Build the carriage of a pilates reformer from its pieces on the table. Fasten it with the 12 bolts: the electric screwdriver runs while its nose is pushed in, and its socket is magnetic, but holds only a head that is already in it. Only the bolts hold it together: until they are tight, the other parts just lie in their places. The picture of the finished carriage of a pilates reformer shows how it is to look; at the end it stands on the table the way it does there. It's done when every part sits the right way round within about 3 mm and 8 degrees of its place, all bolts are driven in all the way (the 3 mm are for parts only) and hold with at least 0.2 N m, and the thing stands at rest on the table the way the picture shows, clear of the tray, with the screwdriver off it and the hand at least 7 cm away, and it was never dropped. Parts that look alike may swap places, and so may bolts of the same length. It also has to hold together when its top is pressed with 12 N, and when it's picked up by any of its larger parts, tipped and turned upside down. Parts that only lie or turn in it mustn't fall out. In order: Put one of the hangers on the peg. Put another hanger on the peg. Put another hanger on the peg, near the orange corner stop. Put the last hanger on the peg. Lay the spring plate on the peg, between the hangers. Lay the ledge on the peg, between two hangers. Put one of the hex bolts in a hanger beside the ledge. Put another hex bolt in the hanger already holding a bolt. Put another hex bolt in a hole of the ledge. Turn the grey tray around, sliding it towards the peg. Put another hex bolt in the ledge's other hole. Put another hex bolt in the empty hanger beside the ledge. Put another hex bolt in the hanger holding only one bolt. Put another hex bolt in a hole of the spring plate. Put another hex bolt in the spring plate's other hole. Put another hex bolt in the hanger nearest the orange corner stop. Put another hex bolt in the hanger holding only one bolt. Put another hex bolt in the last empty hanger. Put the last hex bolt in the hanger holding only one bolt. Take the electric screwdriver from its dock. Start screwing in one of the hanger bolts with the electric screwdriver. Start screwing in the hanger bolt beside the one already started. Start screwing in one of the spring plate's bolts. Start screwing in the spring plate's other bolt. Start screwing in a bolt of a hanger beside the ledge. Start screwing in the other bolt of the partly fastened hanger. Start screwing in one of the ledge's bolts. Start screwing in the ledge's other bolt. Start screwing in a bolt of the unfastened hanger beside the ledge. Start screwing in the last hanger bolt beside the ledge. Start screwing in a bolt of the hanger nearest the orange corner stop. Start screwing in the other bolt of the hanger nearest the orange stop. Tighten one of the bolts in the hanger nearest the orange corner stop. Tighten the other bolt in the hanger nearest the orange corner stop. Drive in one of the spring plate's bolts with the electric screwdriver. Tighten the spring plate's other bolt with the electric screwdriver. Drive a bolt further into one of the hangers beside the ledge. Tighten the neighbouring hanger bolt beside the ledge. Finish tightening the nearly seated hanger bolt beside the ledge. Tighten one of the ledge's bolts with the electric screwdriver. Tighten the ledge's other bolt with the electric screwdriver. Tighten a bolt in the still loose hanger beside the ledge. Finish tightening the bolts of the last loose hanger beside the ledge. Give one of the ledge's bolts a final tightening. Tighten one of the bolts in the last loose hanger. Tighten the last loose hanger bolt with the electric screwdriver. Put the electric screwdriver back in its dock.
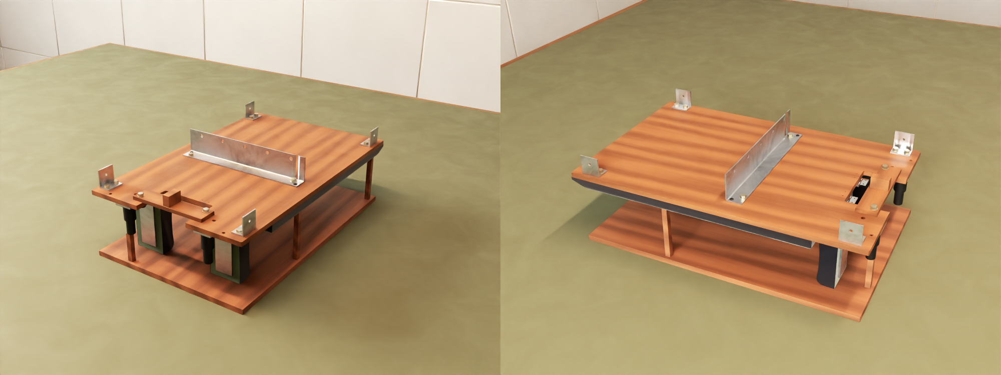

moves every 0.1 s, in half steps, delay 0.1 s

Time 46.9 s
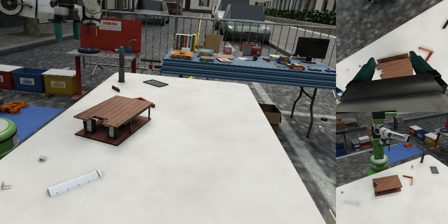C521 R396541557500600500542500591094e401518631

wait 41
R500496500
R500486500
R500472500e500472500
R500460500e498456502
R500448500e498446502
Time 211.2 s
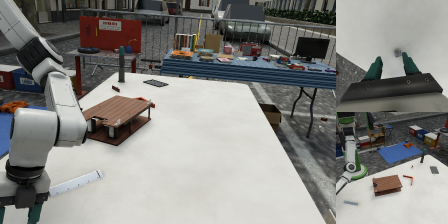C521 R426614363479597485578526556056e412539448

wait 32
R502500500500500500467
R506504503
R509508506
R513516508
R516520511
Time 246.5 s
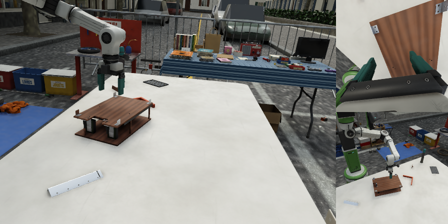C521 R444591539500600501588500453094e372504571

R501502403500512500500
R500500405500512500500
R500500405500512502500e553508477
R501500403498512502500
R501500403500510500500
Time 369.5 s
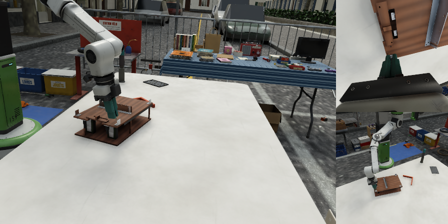C521 R457596485519598508537485592006e394497534

R500510500
R500510500
R500508502
R500508502
R498508502
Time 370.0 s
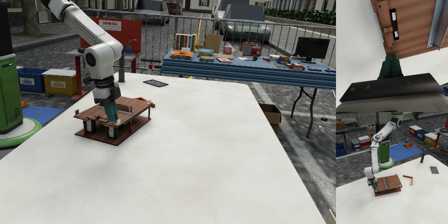C521 R457599485519598508537485592006e395500535

hold
R498504500
R500504498
R500504500
R500500502
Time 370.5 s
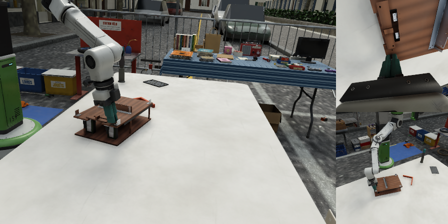C521 R456600485519598508537485592006e395501536

hold
R500498500
hold
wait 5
R500500498
R501500496
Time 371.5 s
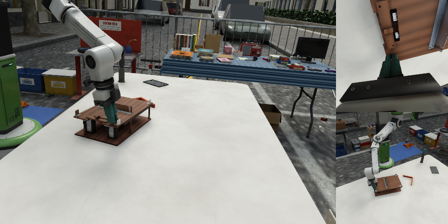C521 R456600485519598508537485592006e395501536

R503500496
hold
R502500498
R501500496
R500500500
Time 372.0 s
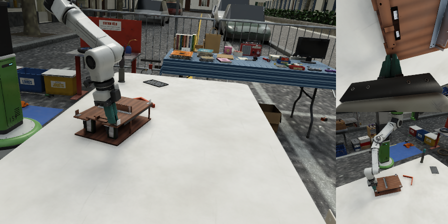C521 R457601484519598508537485592006e397502537

R498498502
hold
hold
hold
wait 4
R500500500498500498500
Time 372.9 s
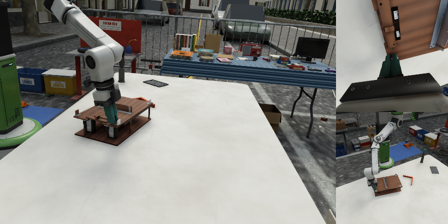C521 R457601484519598508537485592006e397502537

R500502500492500497500
R500502500487500494500
R500502502487500494500
R498500502487500494500
R498502502489500494500
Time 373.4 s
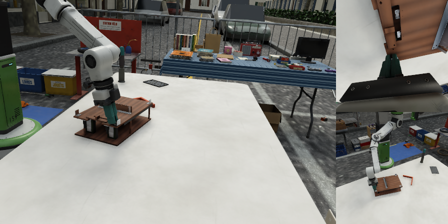C521 R457601484522597500536492593006e390499534

R500500502491500494500
R500502502e484502497
hold
hold
hold
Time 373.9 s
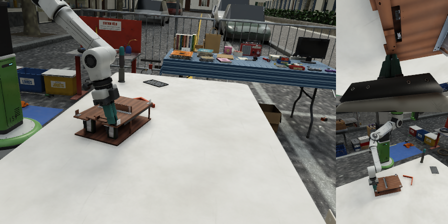C521 R457602484525597495536496593006e386497532

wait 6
R500498500500500500514
R500498500500500500506
hold
hold
hold
R500498500
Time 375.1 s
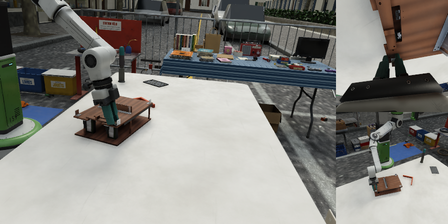C521 R457601484525597495536496593015e386497532

R500494500500500500528
R500486500
R498478500
R498470500
R498464502
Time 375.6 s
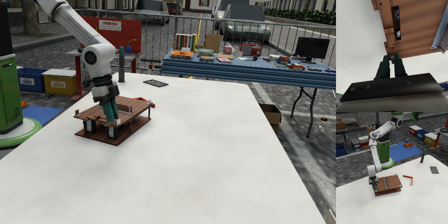C521 R456598484525597494536496593022e385495531

R497468504
R498474502
R500486502
R500494500
hold
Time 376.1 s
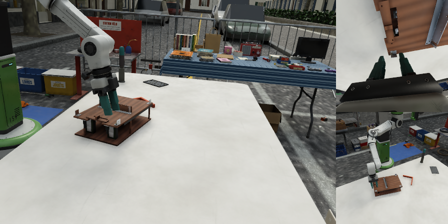C521 R456592485525597495536496593040e382489530

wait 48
R500498500500500500503
R509496508500500498500
R519492518503502496500
R535490534507504495500
R550490549510504492497
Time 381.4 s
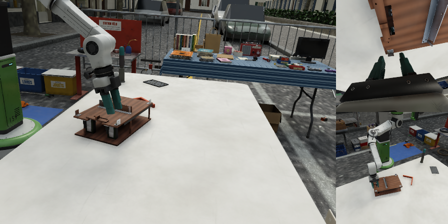C521 R459591487527596496537494593043e382489530

R561500559512506490500e521504506
R564510566514506488500
R565518572514506488500
R562520576516506489500e527522511
R559516581516506491500
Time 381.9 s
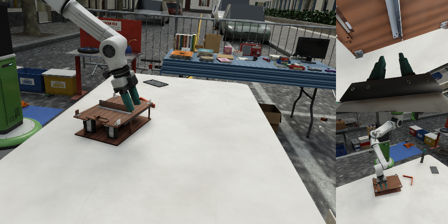C521 R474592502535594504540481590038e387492531

R557512581516508491500
R556514585518508491500
R557518583518508491500e532526516
R554516585519506493500
R548512584519508493500
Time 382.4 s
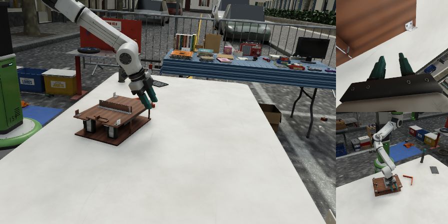C521 R491597527544588517544462581038e395497535

R544506585519508493500e524516512
R543496589519508495500
R541492592521508496500
R539492592521508496500e524508514
R537500594521510498500
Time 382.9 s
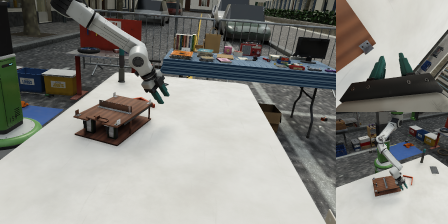C521 R504598551550581530548445569038e402502539

R534508599523510498500
R527516600523508498500e528524523
R526518596522508500500
R522518597522510502500
R517514598524510502500e530520526
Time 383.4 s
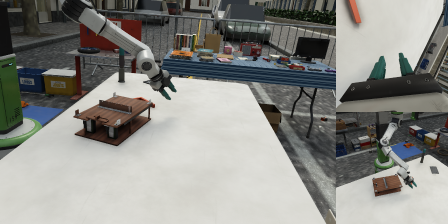C521 R512601577554573541553432552038e410507545

R513510600524510502500
R511506601524510504500
R511502601523508506500
R509504599525510506500
R503504598525510506500
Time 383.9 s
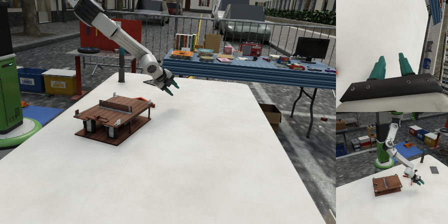C521 R516603604555565552559425530038e420509552

R499500599525510508500
R495500601525510510500
R491500600525510510500
R487502599524512512500
R485504599524512514500
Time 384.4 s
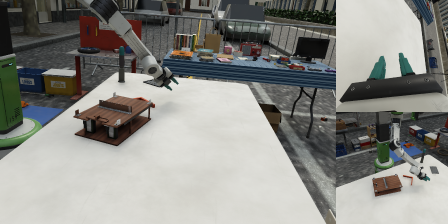C521 R515604631556556561568427506038e434506563

R481502598524510514500
R477500597524510516500
R473500597524512516500
R467500596525512519500
R462502593525510521500
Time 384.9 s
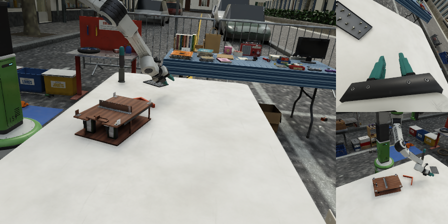C521 R509605658555550567577439483038e441509575

R460502590523512520500
R456506592521512520500
R454508587521512522500
R449510583522512524500e505526541
R444508580520512526500
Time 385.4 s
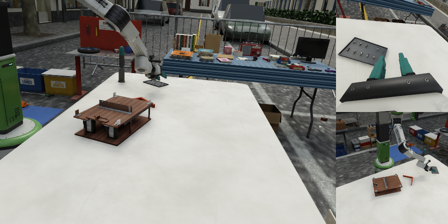C521 R498606682553546571584461462038e443516586

R438510578518512525500
R434512574518512525500
R433516570518512525500
R436514562516512525500
R447510548511510520500
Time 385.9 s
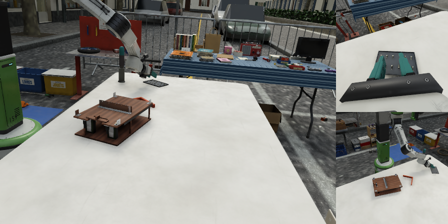C521 R481610703550546573585490448038e443525596

R462504532508506514500
R479502517505502509500
R491500507
R500498502500500500500
hold
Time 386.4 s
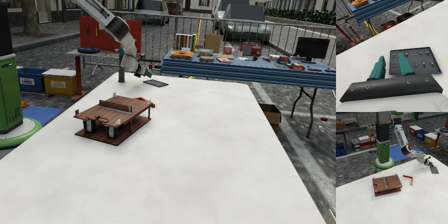C521 R474611709549547574583500445038e441529600

hold
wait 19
R500502500500502500474
R500506498500508500500
R500508498500510500500
R500510498
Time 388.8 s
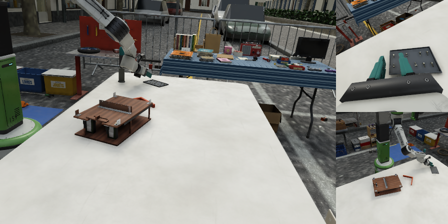C521 R474611709550547573582500443038e440530601

R500510500
R500510502
R498510502
R498512500
R500512500
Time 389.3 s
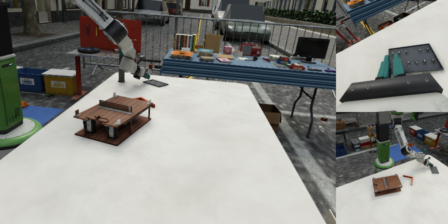C521 R474614709552547571580500440012e438533602

R500512502
R498510502
R498510500
R500510500
hold
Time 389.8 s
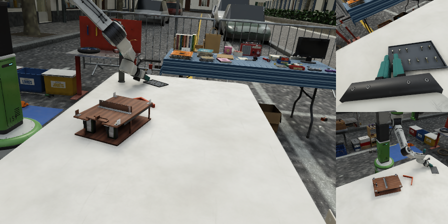C521 R474618709552547571580500441012e436536602

R498504502
R498504500
R500500500
hold
hold
hold
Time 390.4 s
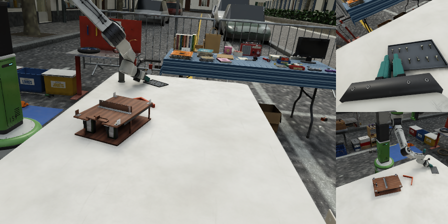C521 R474619709552547571580500440012e436537603

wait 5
R498498500
R498496500
R502496498
R505498497
R505498495
R505498495
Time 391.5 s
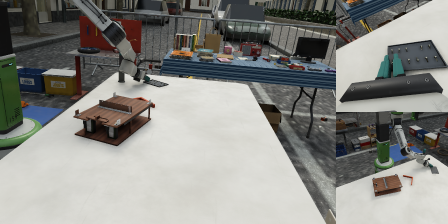C521 R474618709552547571580500440012e436536602

R502496498
R500494500
R500488502
R500482502
R500486502
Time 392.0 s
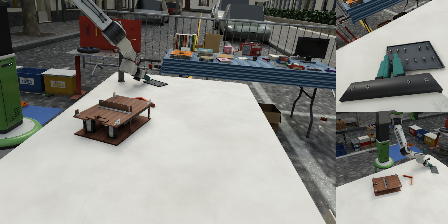C521 R475617708552547571580500440012e437535602

R500494500
hold
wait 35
R500496500
R500490500
R500482500500496500526
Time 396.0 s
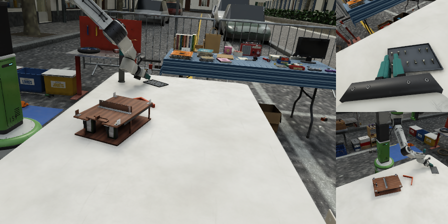C521 R475615709552547571580500441012e438534601

R500478500500492500500
R498480502500484500500
R495488503500474500500
R496496501500472500500
R496502501500476500500
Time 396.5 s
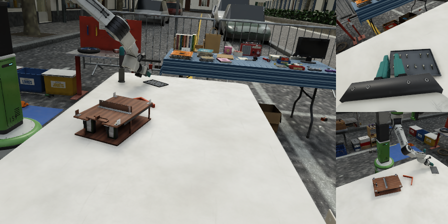C521 R475610709544547577587500451020e442528599

R498504500500482500500
hold
hold
hold
hold
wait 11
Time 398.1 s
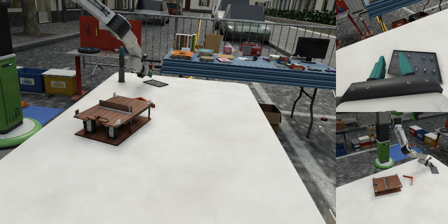C521 R474611709533547582593500462038e442527599

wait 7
R500500500500502500474
R502502500500512500500
R502506500500524500500
R504508499500530500500
R505508497500530500500
R503508496500520498500e488520508
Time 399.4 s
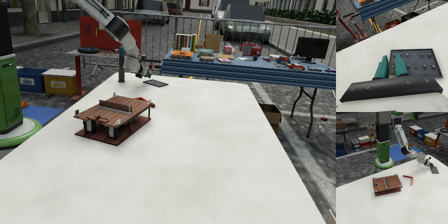C521 R475612709543547577587500451021e440530600

R498510500
R498510502500502500500
R498510500
R498510502
R498508502
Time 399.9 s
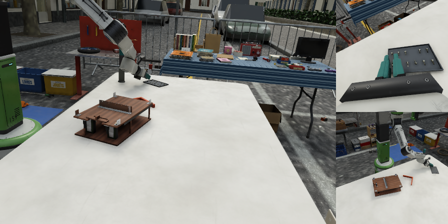C521 R475615709552547571581500441012e438533601

R498508502
R498508500
R498508502
R498508502
R496506501
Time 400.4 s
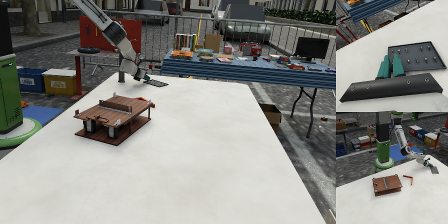C521 R474617709552547571581500441012e437535602

R498504500
R500504500
R500504500
R500500500
hold
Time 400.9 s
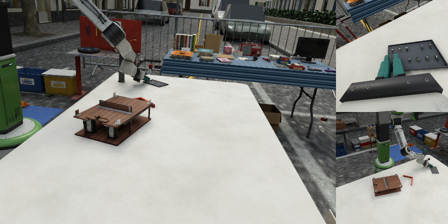C521 R474619709552547572581500441012e436537602

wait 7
R500498500
R500496502
R502496500
R504496499
R507498495
R507500495
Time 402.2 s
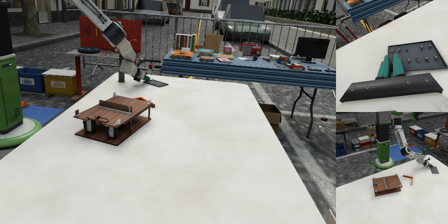C521 R474618709552547571581500441012e436536602

R505498497
R502492498
R500486500
R498482500
R498486500
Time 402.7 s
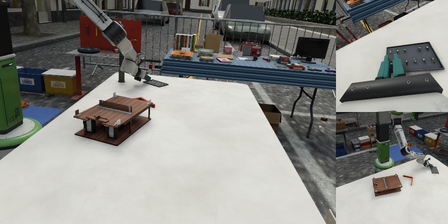C521 R476617708552547571581500441012e437535601

hold
hold
hold
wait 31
R500496500
R500488500
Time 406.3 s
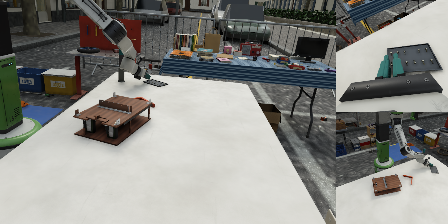C521 R475615708552547571581500441012e438534601

R500480500500494500526
R498478500500484500500
R498480502500474500500
R497488506500464500500e523464498
R497496504500460500500
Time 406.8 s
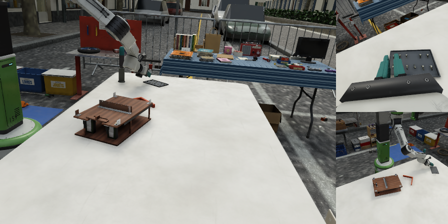C521 R475610709541547578588500453019e441528599

R498502502500464500500
R498504500500476500500
R498502500500488500500
hold
hold
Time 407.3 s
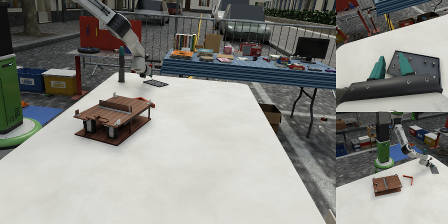C521 R474611709522547585597500475038e443526599

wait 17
R500500500500502500474
R502504500500514500500
R502508500500526500500e504500511
R502510498500532500500
R504508499500532500500
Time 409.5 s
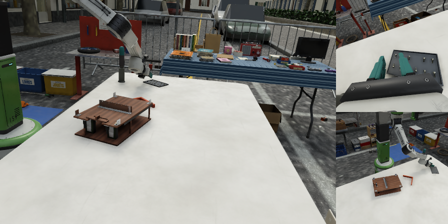C521 R475612709533547582593500463035e443526600

R504508499500532500500
R502508498500528500500
R500508498500518500500
R498508500
R498510502
